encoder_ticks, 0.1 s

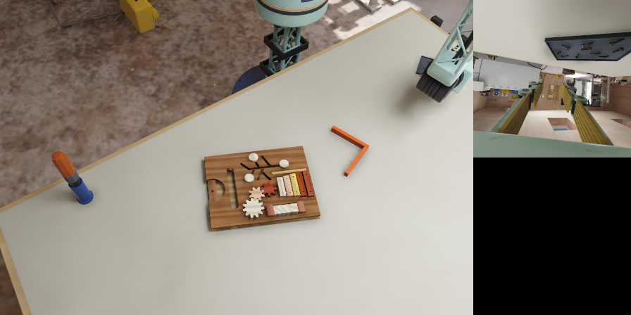R joints 0 77 107 77 72 -2, 606 317 89, -24 92 -30, -97 -24 2, 50. Torso joints 295. Base. Camera 1098 -937 1103, -47 29 -83, 54 84 -1
2045,2925,3260,2921,2866,2020,50,295,0,0,2048

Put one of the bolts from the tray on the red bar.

2074,2961,3310,3002,2920,1955,50,295,0,0,2048
